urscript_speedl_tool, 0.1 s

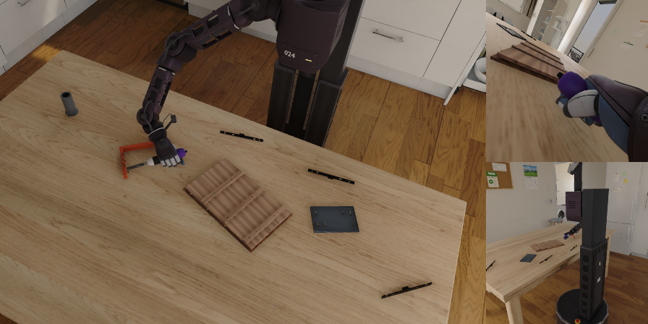R -158 1206 916, 38 89 -27, 34 -40 -85, 0, tips 30 53 87, 16 29 64, 5 26 62, -7 23 59, -18 26 51. Base. Camera 1208, 4 79 62, 100 -6 0

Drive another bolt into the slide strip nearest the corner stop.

speedl(in_tool([-0.005, -0.002, -0.002, 0.00, 0.00, 0.00]), a=5)
rq_move(255)
set_thumb([0.000, 0.000, 0.000])
set_index([0.000, 0.000, 0.000])
set_middle([0.000, 0.000, 0.000])
set_ring([0.000, 0.000, 0.000])
set_little([0.000, 0.000, 0.000])
set_base([0.000, 0.000, 0.00])
